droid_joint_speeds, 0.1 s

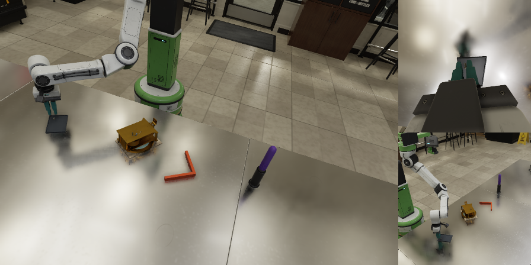R joints -25 46 76 74 -45 -88 97, 805 -172 40, 0 -1 -100, -63 77 -1, 12. Torso joints 507. Base. Camera 1498 596 846, -73 -10 -68, -28 94 17

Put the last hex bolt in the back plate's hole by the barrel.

[0.00, 0.02, -0.01, -0.06, -0.02, 0.03, 0.09, 0.87, 0.000, 0.000, 0.000, 0.00]
